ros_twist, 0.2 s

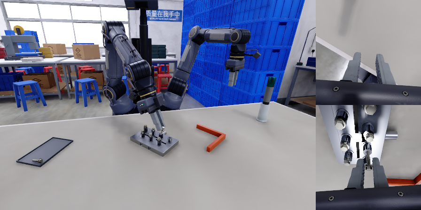R 512 -26 69, 30 30 -91, -71 71 0, 14. L 332 401 172, 1 0 -100, 50 -86 1, 25. Base. Camera 1046 -164 369, -91 22 -36, 23 97 0

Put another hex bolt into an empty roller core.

right_twist: {linear: {x: 0.001, y: 0.003, z: -0.002}, angular: {x: 0.10, y: -0.10, z: 0.00}}
right_gripper: {position: 0.000}
left_twist: {linear: {x: 0.000, y: 0.000, z: 0.000}, angular: {x: 0.00, y: 0.00, z: 0.00}}
left_gripper: {position: 0.025}
cmd_vel: {linear: {x: 0.000, y: 0.000}, angular: {z: 0.00}}
